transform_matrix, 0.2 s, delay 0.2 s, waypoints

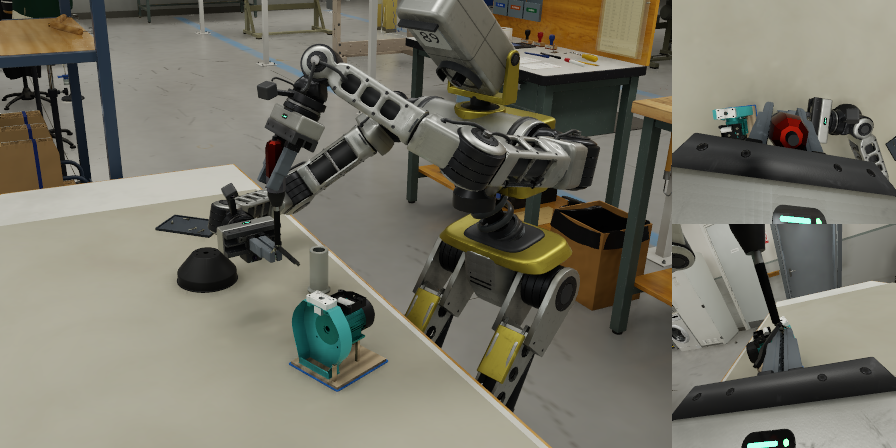R 540 -49 169, 18 98 1, 98 -18 -1, 3. L 547 -43 311, 47 -11 -88, -25 -97 -1, 30. Base. Camera 1278 920 724, -62 -68 -38, -74 67 1
right matrix: 0.004 0.983 0.185 0.540 -0.015 -0.185 0.983 -0.049 1.000 -0.007 0.014 0.169; gripper: 0.003
left matrix: 0.846 -0.255 0.468 0.547 -0.229 -0.967 -0.112 -0.043 0.481 -0.012 -0.877 0.311; gripper: 0.030
base: 0.000 0.000 0.000

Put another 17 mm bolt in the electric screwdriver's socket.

right matrix: -0.004 0.985 0.175 0.538 -0.017 -0.175 0.984 -0.047 1.000 0.001 0.018 0.176; gripper: 0.005
left matrix: 0.841 -0.267 0.470 0.549 -0.234 -0.964 -0.128 -0.045 0.487 -0.002 -0.873 0.304; gripper: 0.020
